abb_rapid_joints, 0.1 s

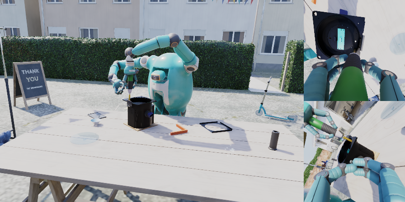R joints 29 81 -40 121 144 -25 68, 399 -157 220, 32 88 -34, 44 -46 -78, 0, tips 0 -4 127, 12 5 131, -12 4 129. L joints 129 32 -115 79 -47 68 49, 483 13 294, 1 -1 -100, 99 -10 1, 26, tips 0 21 144, 12 -23 146, -12 -21 146. Torso joints 488. Base. Camera 1515 1065 587, -75 -61 -26, -64 77 3
T_ROB_R: MoveAbsJ [28.6,81.4,-40.4,120.9,143.6,-24.8,68.4], vmax, fine, tool0;
T_ROB_R: g_MoveTo 0.0;
T_ROB_R: Set_thumb [0.0,-3.7,127.1];
T_ROB_R: Set_index [11.5,5.1,130.5];
T_ROB_R: Set_middle [-11.5,4.2,129.0];
T_ROB_L: MoveAbsJ [128.5,32.4,-114.8,79.5,-47.0,67.7,48.8], vmax, fine, tool0;
T_ROB_L: g_MoveTo 26.0;
T_ROB_L: Set_thumb [0.0,20.9,144.0];
T_ROB_L: Set_index [11.5,-23.0,145.6];
T_ROB_L: Set_middle [-11.5,-21.4,145.7];
Set_torso [487.7];
Set_base [0.0,0.0,0.0];

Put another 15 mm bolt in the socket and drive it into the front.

T_ROB_R: MoveAbsJ [28.7,81.4,-40.3,120.8,143.6,-24.8,68.4], vmax, fine, tool0;
T_ROB_R: Set_thumb [0.0,-2.1,126.9];
T_ROB_R: Set_index [11.5,3.0,128.9];
T_ROB_R: Set_middle [-11.5,3.1,128.5];
T_ROB_L: MoveAbsJ [128.3,32.2,-115.0,79.6,-47.1,67.6,48.8], vmax, fine, tool0;
T_ROB_L: g_MoveTo 11.3;
T_ROB_L: Set_thumb [0.0,1.4,136.0];
T_ROB_L: Set_index [11.5,-4.2,138.8];
T_ROB_L: Set_middle [-11.5,-6.5,140.8];
Set_base [-0.1,0.1,0.0];
